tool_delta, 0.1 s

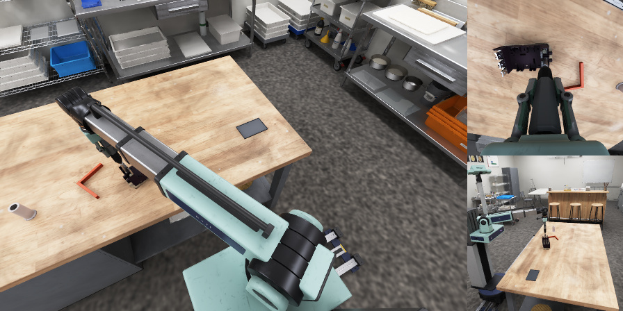R -462 663 494, 0 100 -1, -68 -1 -74, 29. Base. Camera 899, 0 82 58, 100 0 0

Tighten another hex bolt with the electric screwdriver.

R499503501500500500471 B500500500
